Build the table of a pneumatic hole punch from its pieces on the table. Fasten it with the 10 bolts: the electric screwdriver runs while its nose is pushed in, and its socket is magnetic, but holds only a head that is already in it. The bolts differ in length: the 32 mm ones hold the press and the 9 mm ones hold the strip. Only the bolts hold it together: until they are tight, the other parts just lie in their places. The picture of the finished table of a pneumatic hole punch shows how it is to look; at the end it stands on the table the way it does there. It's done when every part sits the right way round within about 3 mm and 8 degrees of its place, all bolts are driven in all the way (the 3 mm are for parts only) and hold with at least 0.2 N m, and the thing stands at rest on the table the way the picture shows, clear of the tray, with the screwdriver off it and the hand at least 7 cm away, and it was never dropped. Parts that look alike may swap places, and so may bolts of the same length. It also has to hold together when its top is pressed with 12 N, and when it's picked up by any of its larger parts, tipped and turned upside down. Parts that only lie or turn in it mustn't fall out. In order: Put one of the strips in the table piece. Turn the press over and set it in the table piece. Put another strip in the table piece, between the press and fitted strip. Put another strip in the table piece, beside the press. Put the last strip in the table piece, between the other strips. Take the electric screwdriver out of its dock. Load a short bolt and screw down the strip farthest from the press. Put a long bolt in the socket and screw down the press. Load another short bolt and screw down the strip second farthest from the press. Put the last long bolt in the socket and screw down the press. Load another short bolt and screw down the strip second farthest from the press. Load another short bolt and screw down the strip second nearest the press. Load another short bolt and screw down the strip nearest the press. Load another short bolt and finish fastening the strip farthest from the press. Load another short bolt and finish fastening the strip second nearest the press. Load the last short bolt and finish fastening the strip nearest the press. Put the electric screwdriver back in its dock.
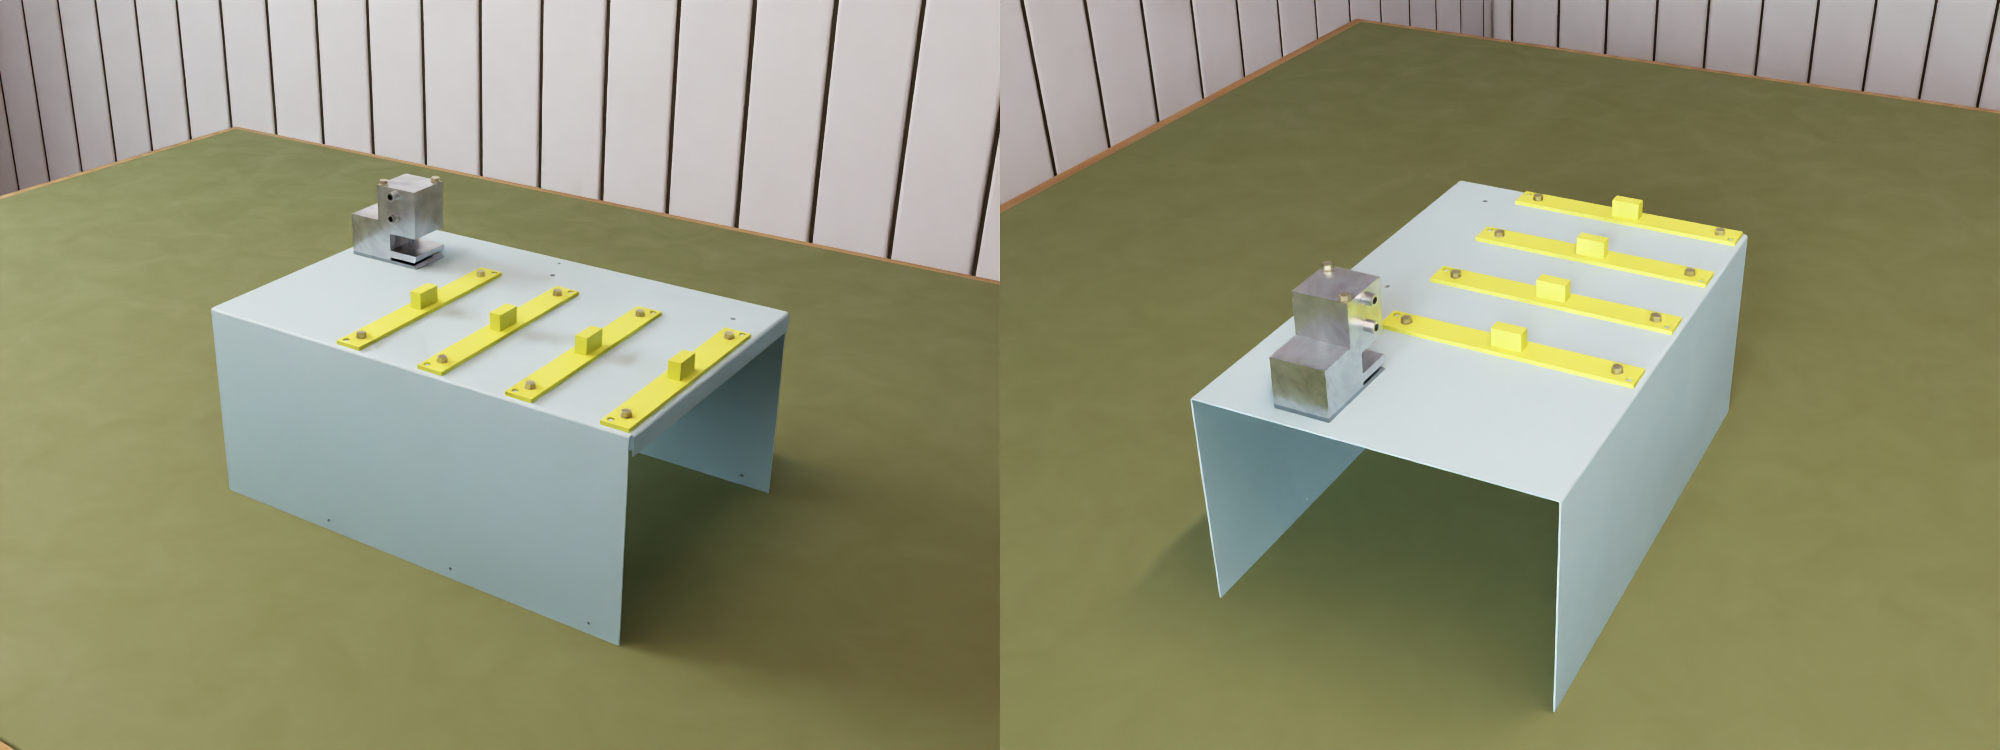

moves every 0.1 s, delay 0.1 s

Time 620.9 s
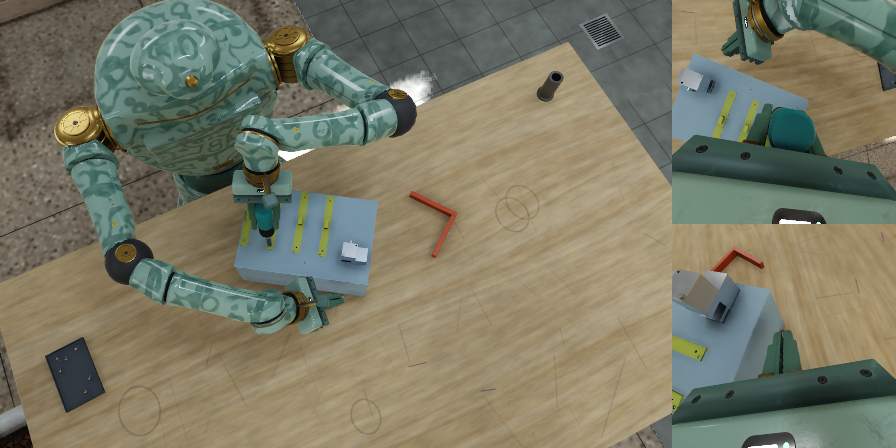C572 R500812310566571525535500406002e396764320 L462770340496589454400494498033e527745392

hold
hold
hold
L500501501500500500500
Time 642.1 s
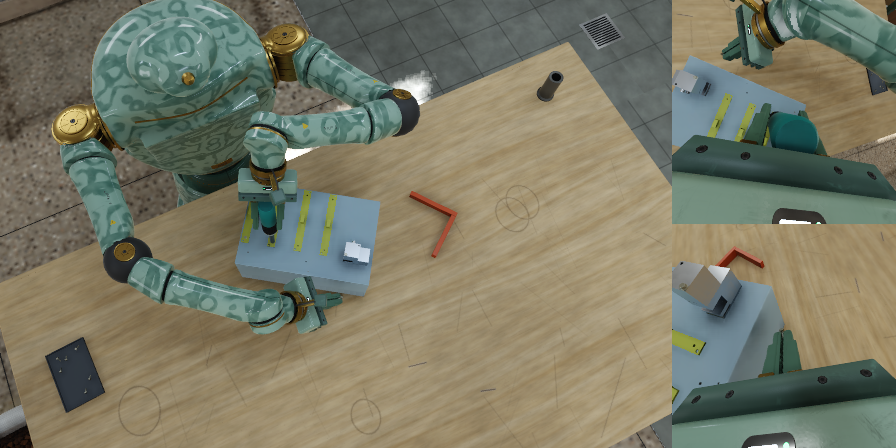C572 R500812310566570525535500406002e396764321 L463769340492587451400490498036e530749394

hold
hold
L506505499
L505505499
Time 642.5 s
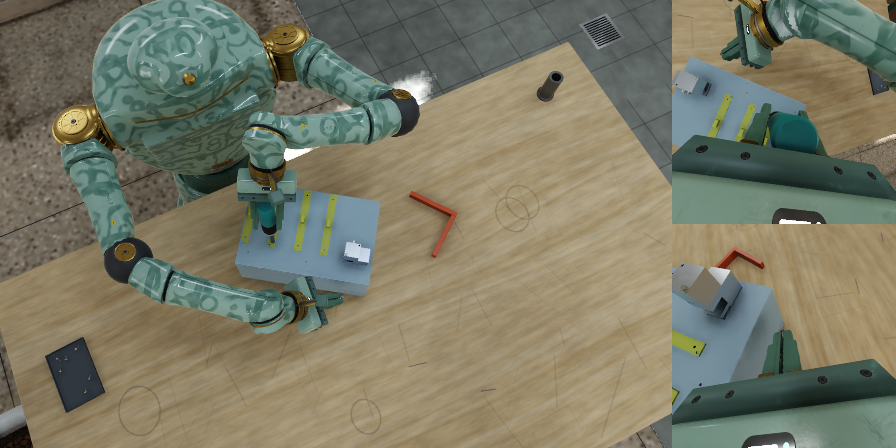C572 R500812310566570525535500406002e396764321 L463769340492587451401490498036e530748394

R502501500 L504504499
L503503499
hold
L502502500
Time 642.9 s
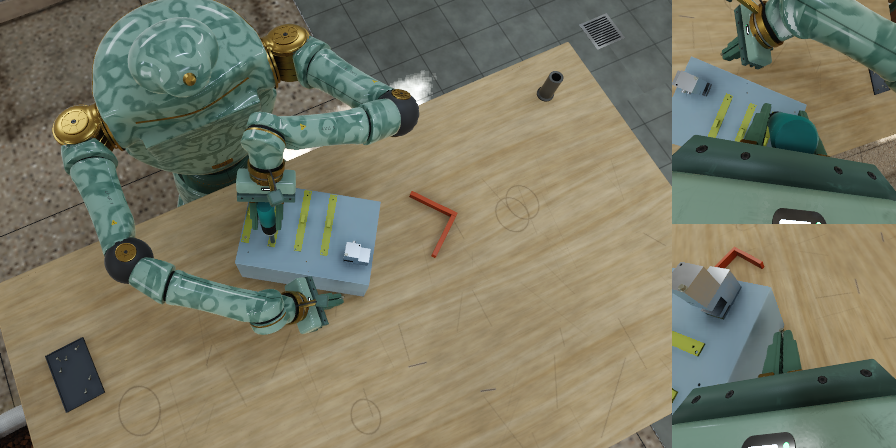C572 R500812310566571525535500406002e396764321 L463769340493587451400491498036e529747393

hold
L501502499500500504500
L501501499
hold
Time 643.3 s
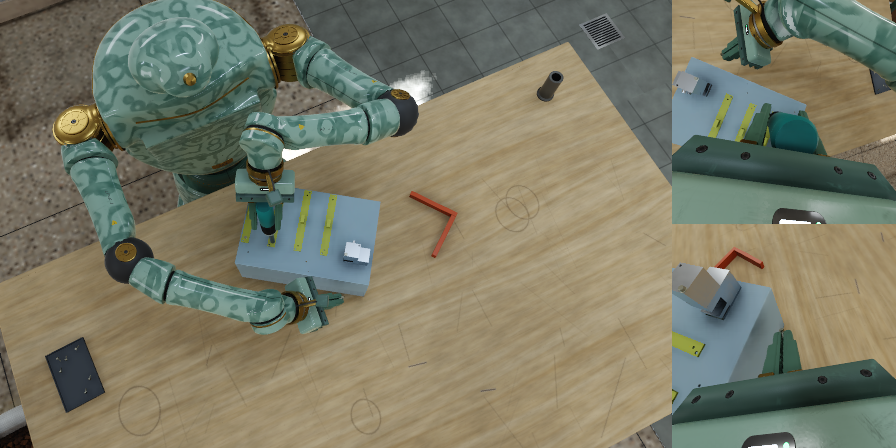C572 R500812310566571525535500406002e396764321 L462768339493587451400491498036e529747393

L501501500
hold
hold
hold
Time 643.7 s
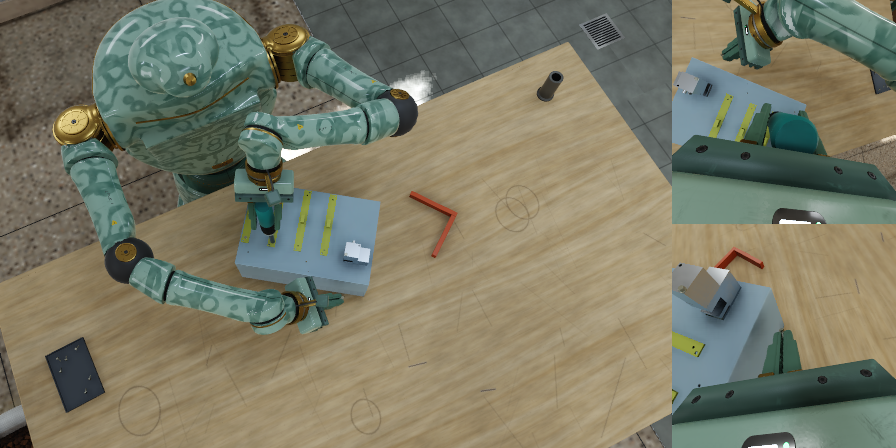C572 R500812310566571525535500406002e396764321 L462768339494587451400492498036e529746393

hold
hold
hold
L505509500500500509500
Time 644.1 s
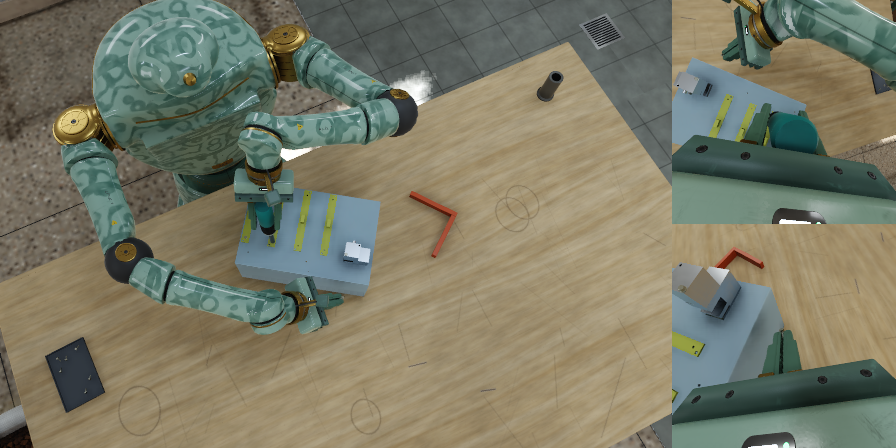C572 R500812310566571525535500406002e396764321 L462768339494587451400492498036e529746393

L511520500500499515500
L510522499
L505518498501499508500
L502516497502499505500
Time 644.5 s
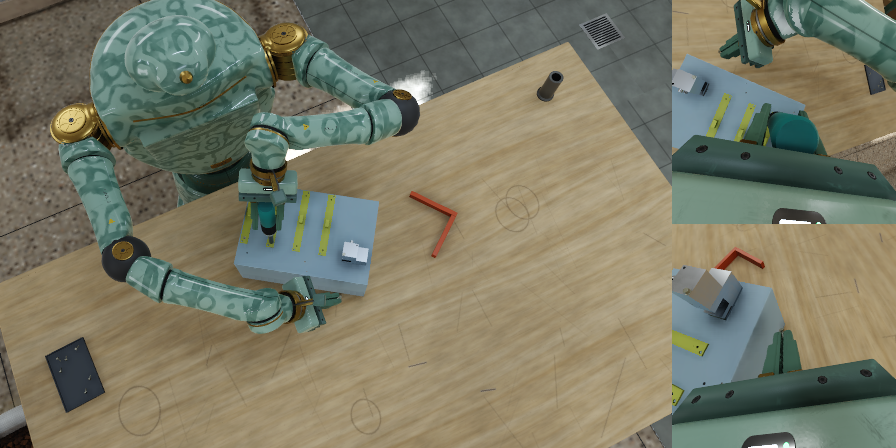C572 R499811310567570525535500406002e396764321 L462771340490586450401488498036e531751394

L501514497502500503500
L500511497502500501500
L499508497502500499500
L500506498501500500500
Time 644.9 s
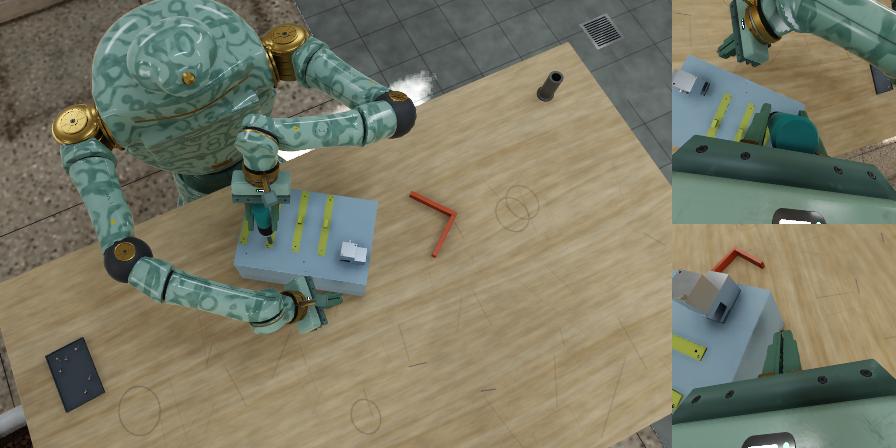C572 R500812310566571525535500406002e397764321 L460771340495587451400493498036e527747391

L503504498501500501500
L504503499
hold
hold
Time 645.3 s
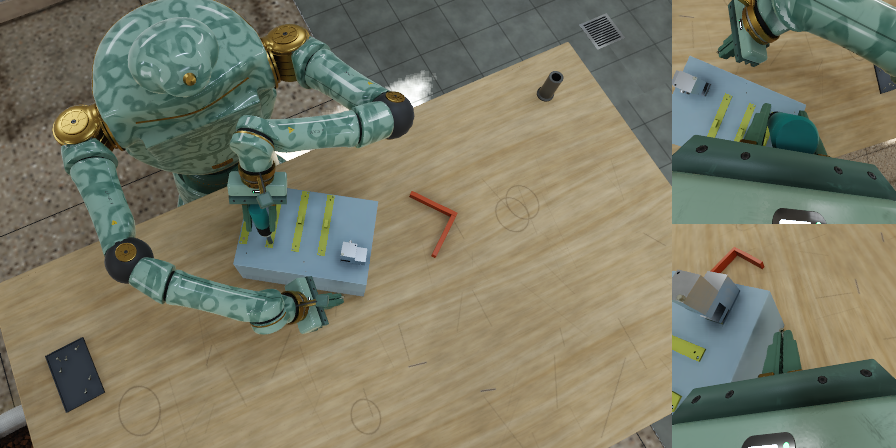C572 R500812310566571525535500406002e396764321 L459771339496587451400495498036e527746391

hold
hold
hold
hold
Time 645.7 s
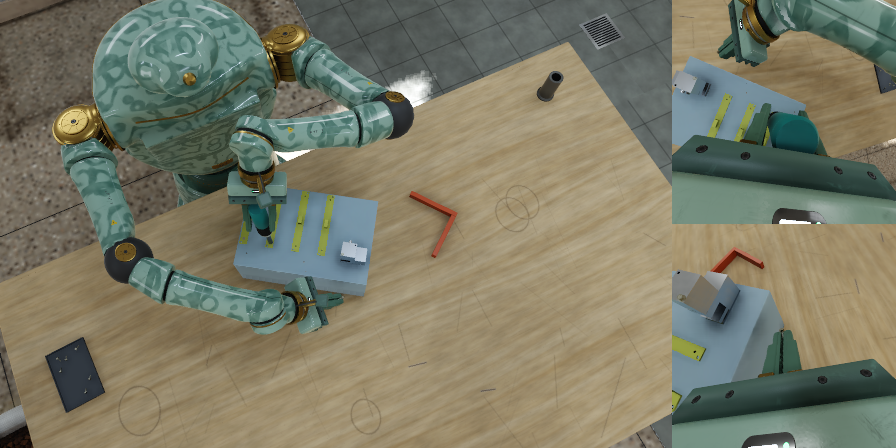C572 R500812310566571525535500406002e396764321 L459771339496587451400495498036e526746391

hold
hold
hold
hold
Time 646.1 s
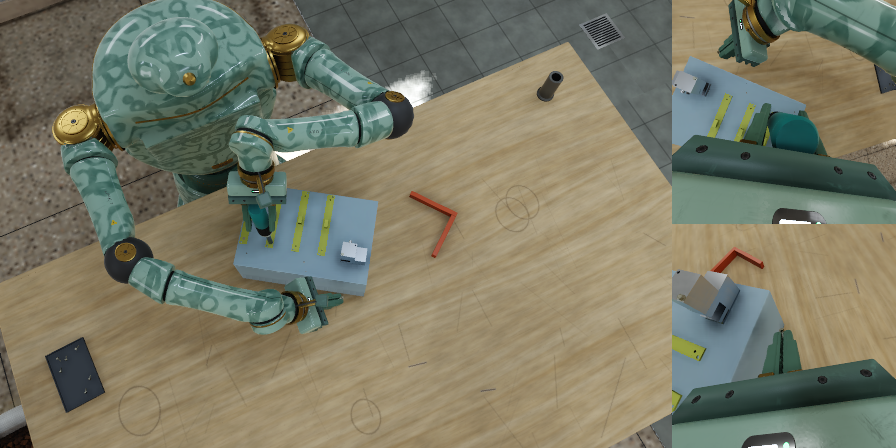C572 R500812310566571525535500406002e396764321 L459771339497587451400495498036e526745391

hold
hold
L504504499
hold
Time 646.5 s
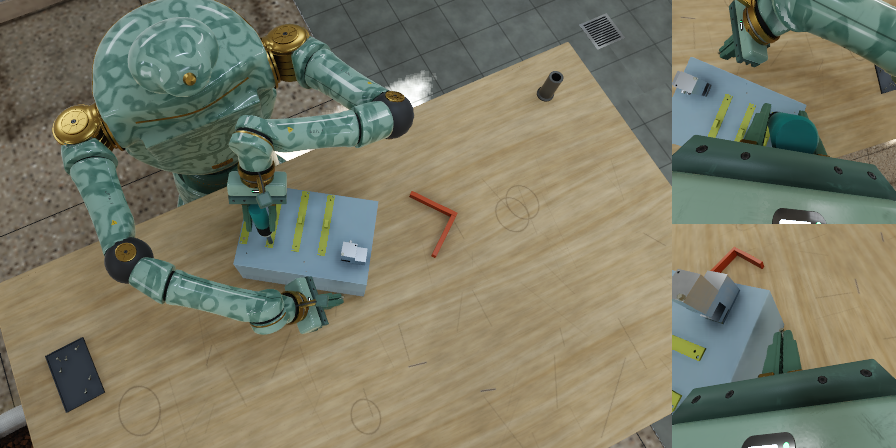C572 R500812310566571525535500406002e396764321 L460771339497587451400495498036e526745391

R501501500
hold
hold
hold
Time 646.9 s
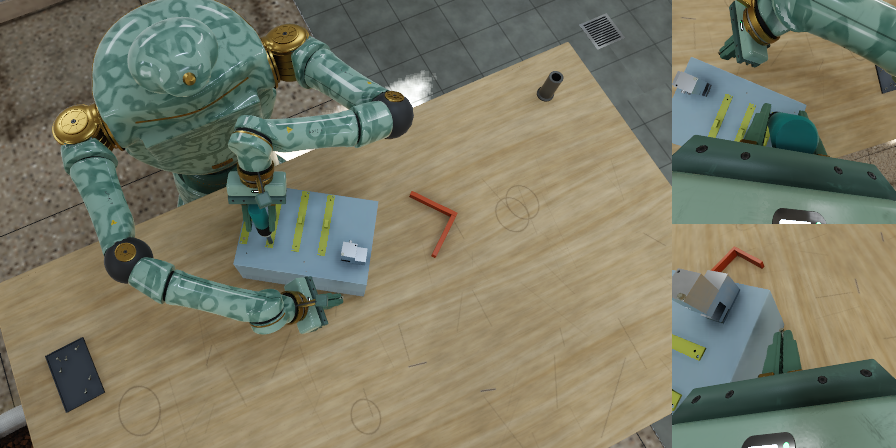C572 R500812310566571525535500406002e396764321 L459771339497587451400496498036e526745391

hold
hold
hold
hold
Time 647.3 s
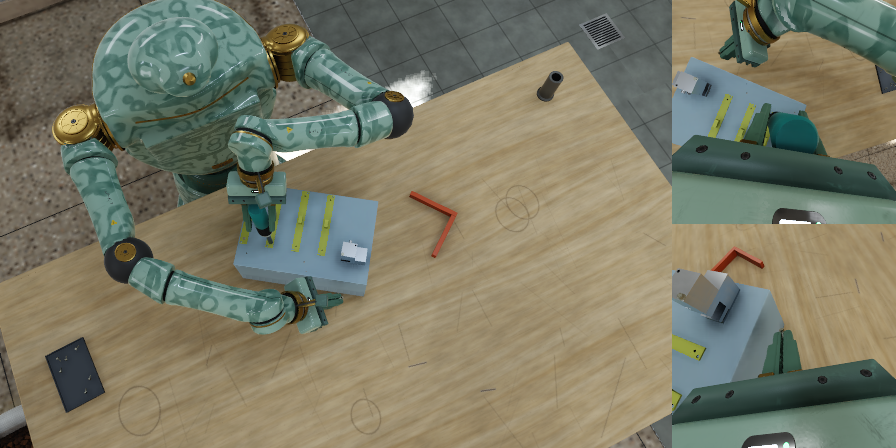C572 R500812310566571525535500406002e396764321 L459771339497587451400496498036e526745391

hold
hold
hold
hold
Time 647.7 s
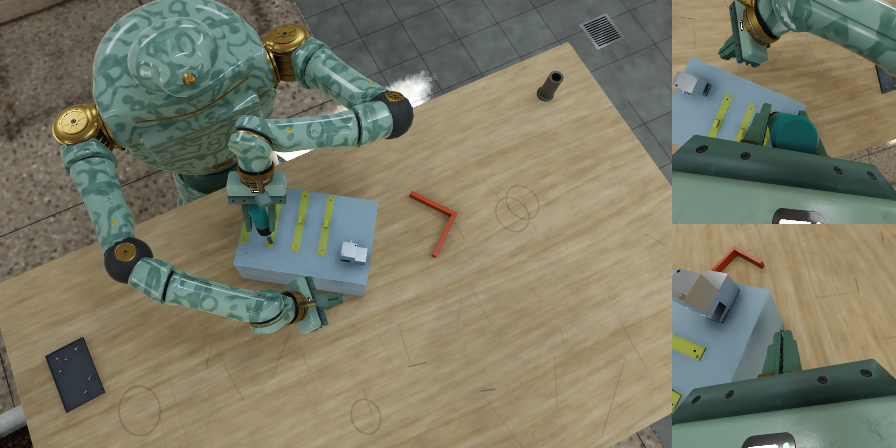C572 R500812310566571525535500406002e396764321 L459771339497587451400496498036e526745391

hold
hold
hold
hold
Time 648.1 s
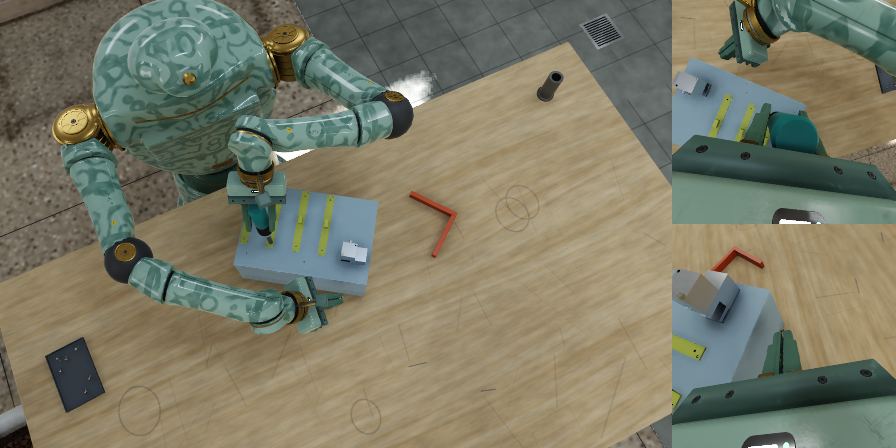C572 R500812310566570525535500406002e396764321 L459771339497587451400496498036e526745391

hold
hold
hold
hold
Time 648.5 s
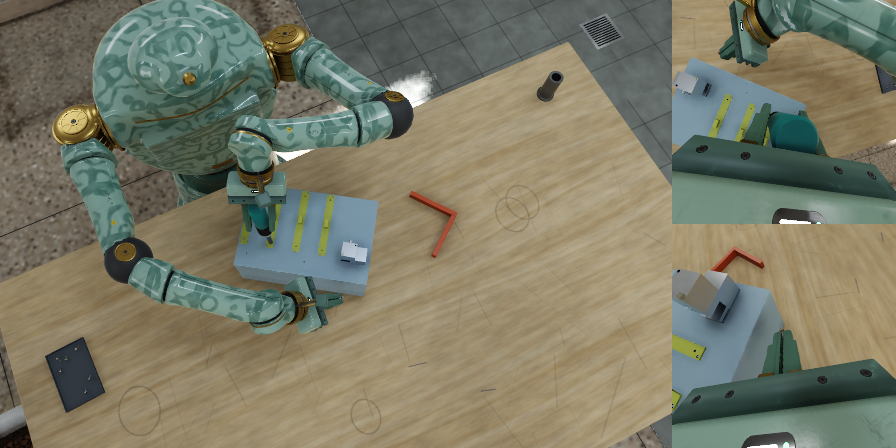C572 R500812310566571525535500406002e396764321 L459771339497587451400496498036e526745391

hold
hold
hold
hold
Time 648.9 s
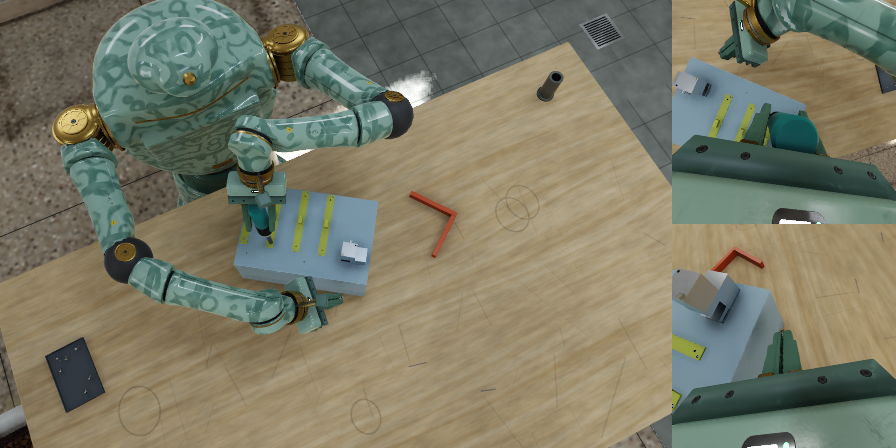C572 R500812310566570525535500406002e396764321 L459771339497587451400496498036e526745391

hold
hold
hold
hold
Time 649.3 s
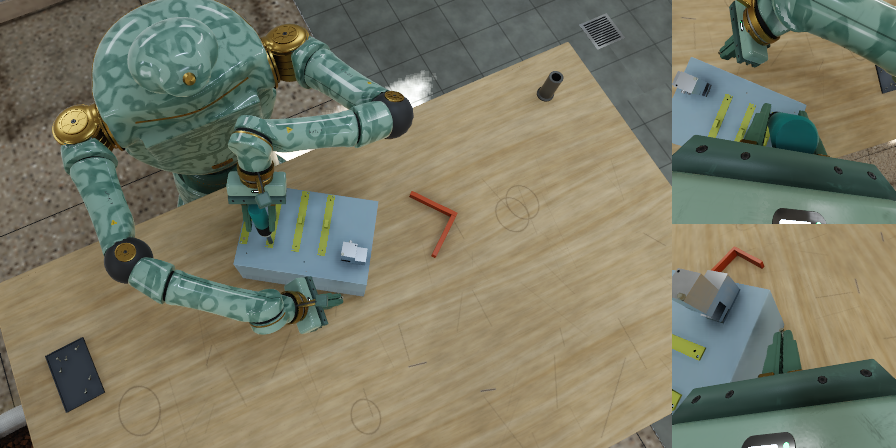C572 R500812310566570525535500406002e396764321 L459771339497587451400496498036e526745391

hold
hold
hold
hold
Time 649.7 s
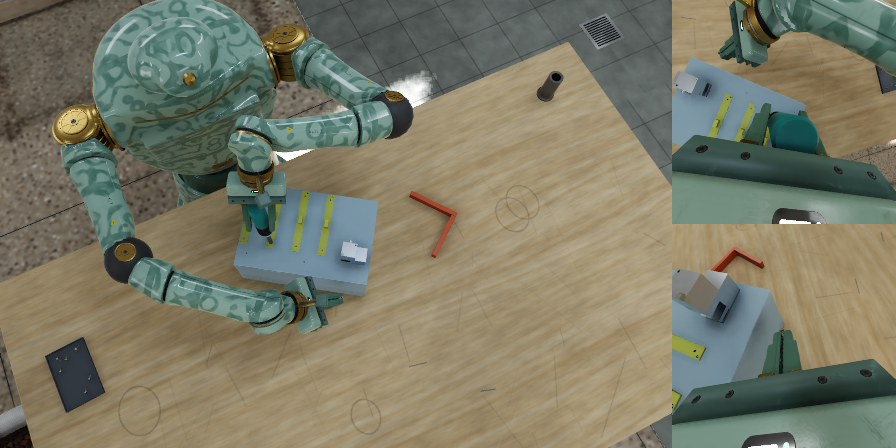C572 R500812310566570525535500406002e396764321 L459771339497587451400496498036e526745391

hold
hold
hold
hold
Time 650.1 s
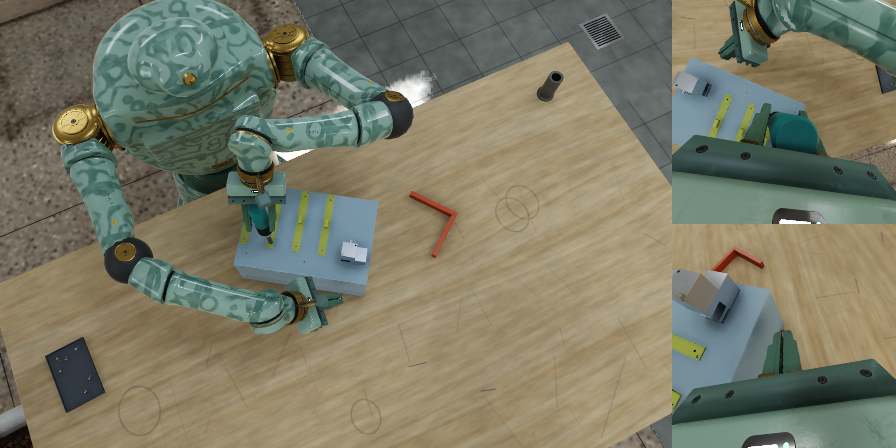C572 R500812310566570525535500406002e396764321 L459771339497587451400496498036e526745391

hold
hold
hold
hold
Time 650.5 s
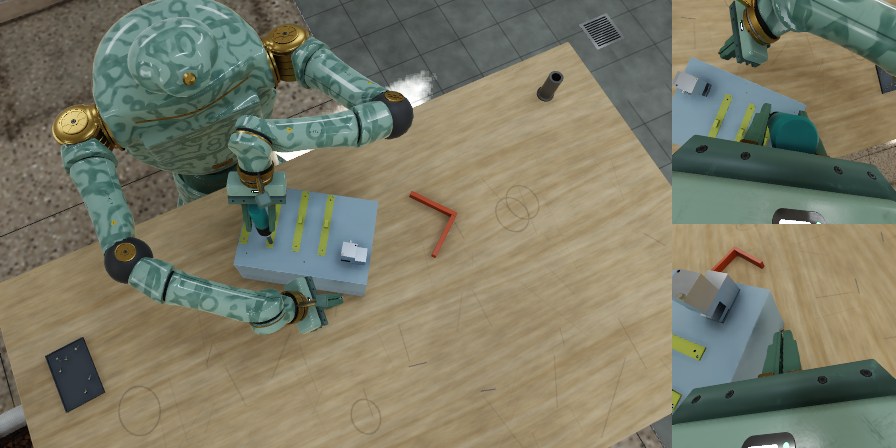C572 R500812310566570525535500406002e396764321 L459771339497587451400496498036e526745391

hold
hold
hold
hold
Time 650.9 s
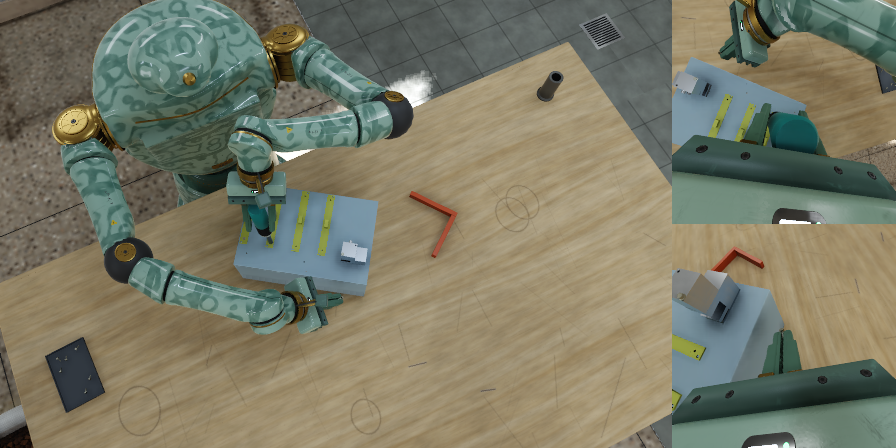C572 R500812310566571525535500406002e396764321 L460771339497587451400496498036e526745391

hold
hold
hold
hold
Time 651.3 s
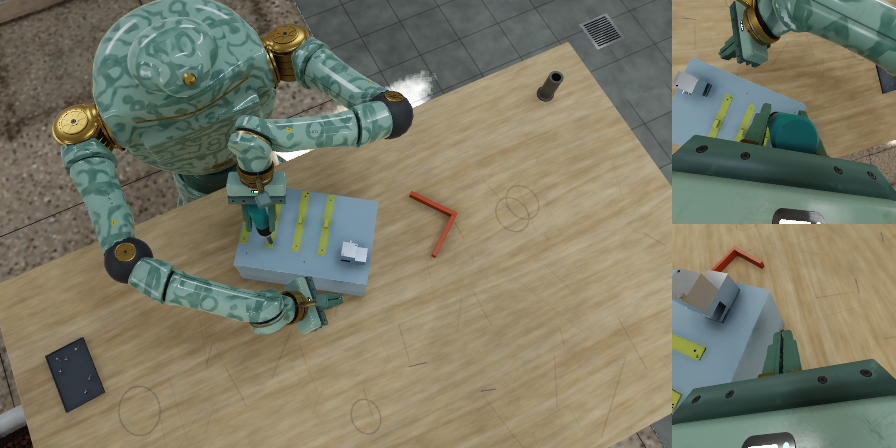C572 R500812310566571525535500406002e396764321 L459771339498587451400496498036e526745391

hold
hold
hold
hold
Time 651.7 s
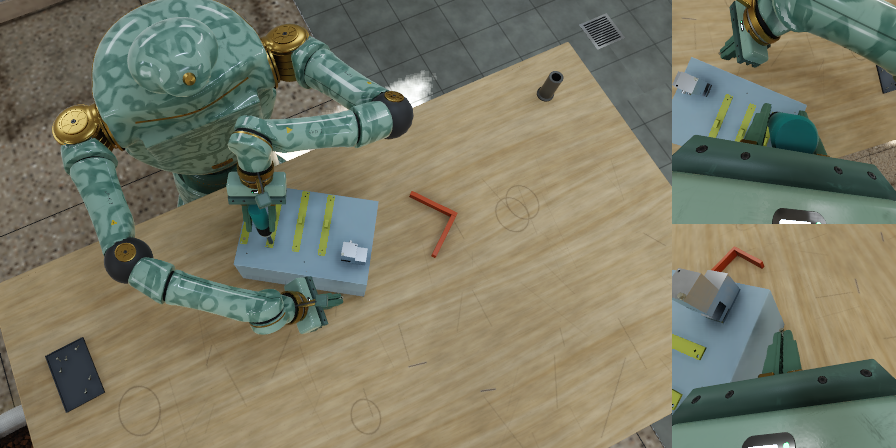C572 R500812310566571525535500406002e396764321 L459771339498587451400496498036e526745391

hold
hold
hold
hold
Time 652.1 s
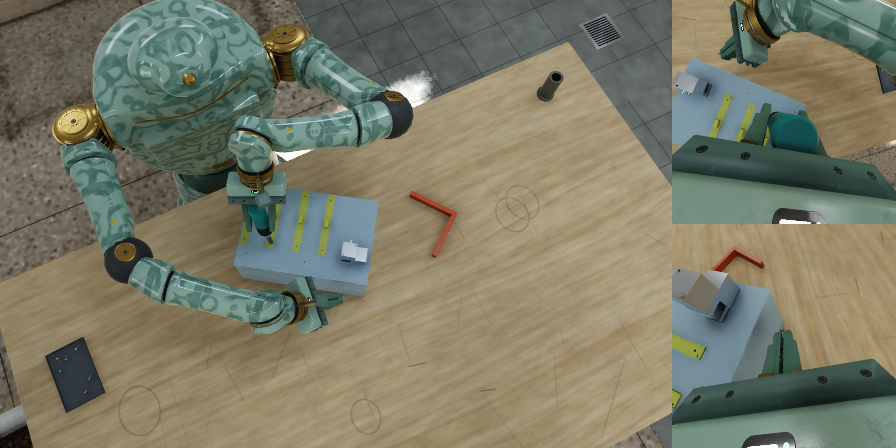C572 R500812310566571525535500406002e396764321 L459771339498587451400496498036e526745391

hold
hold
hold
hold
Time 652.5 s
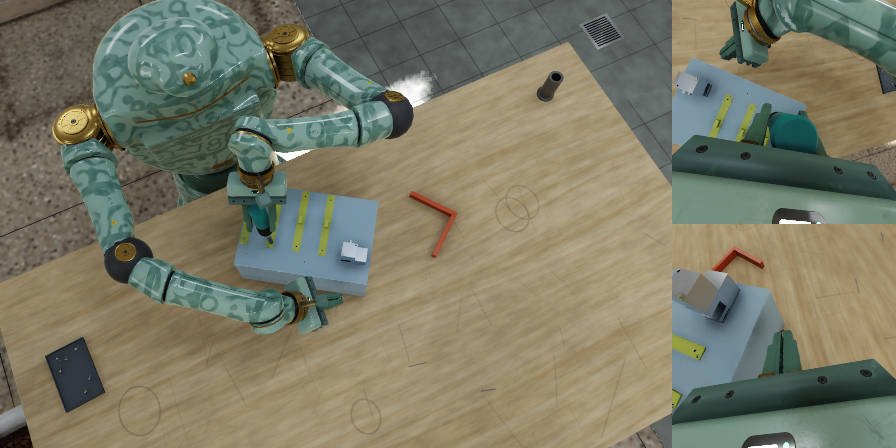C572 R500812310566571525535500406002e396764321 L460771339498587451400496498036e526745391

hold
hold
L502504500500499503500e502510499
L501503500500499501500
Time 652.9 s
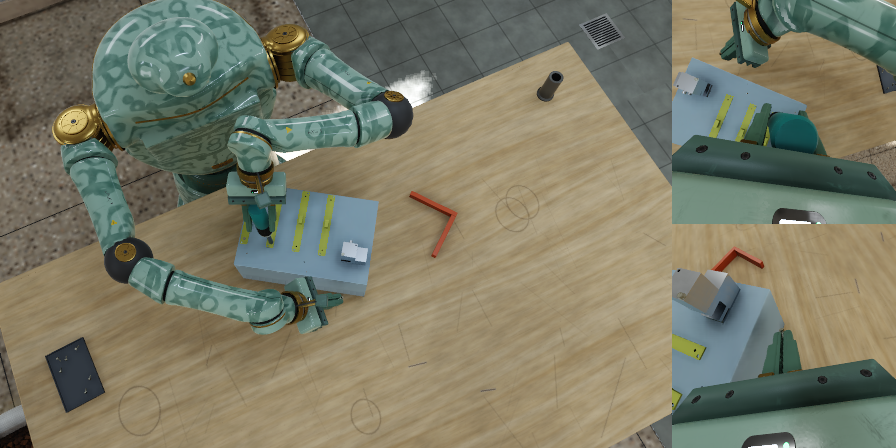C572 R500812310566571525535500406002e396764321 L459771339499587451400497498036e526745390

L500503500500500500500
L499503500501500500500
L498502500500500499500
L497503501500500498500
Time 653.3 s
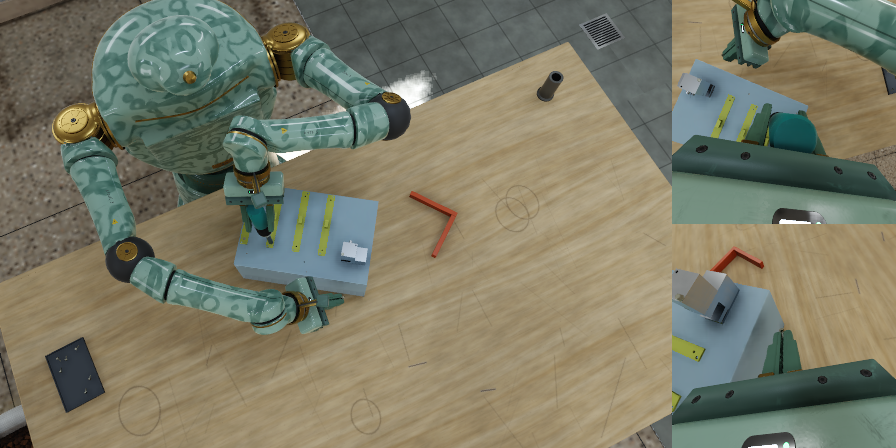C572 R500812310566571525535500406002e397764321 L459771339502587451400500497035e524744389

L496502502500500498500
L496502501500500499500
hold
L498502501501500502500
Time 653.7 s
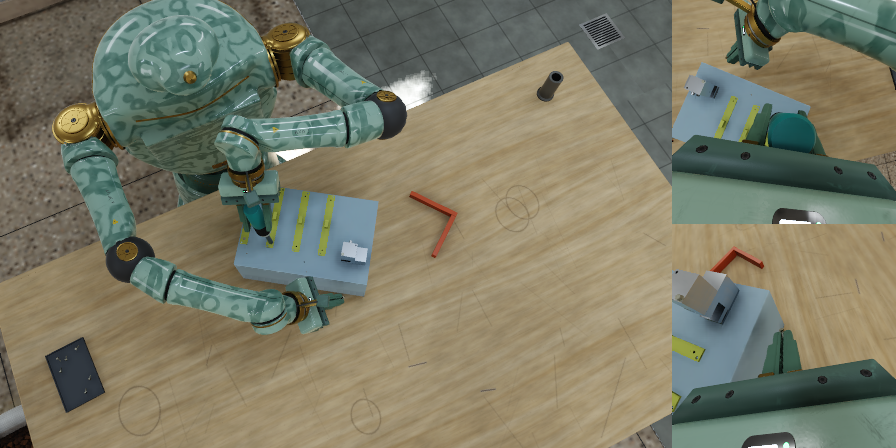C572 R500812310566571525535500406002e397764321 L458771339507587450400506497033e522741388

hold
L498504501
hold
L498502501
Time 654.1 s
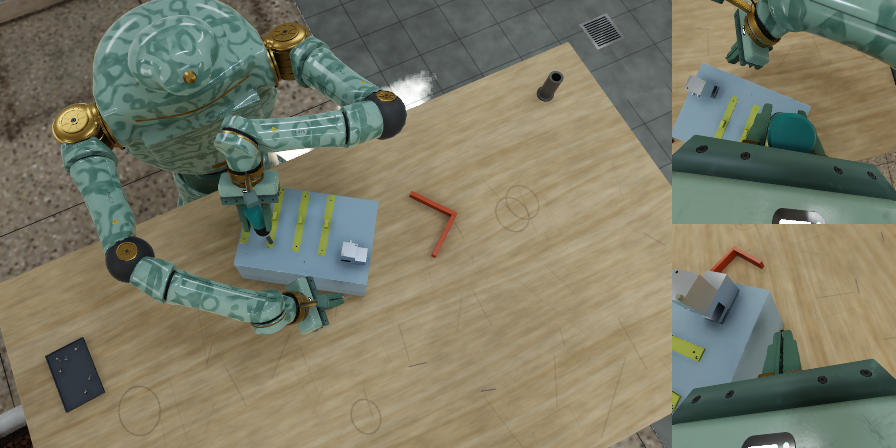C572 R500812310566571525535500406002e396764321 L458771339507587451400506497033e522741388

hold
hold
hold
hold
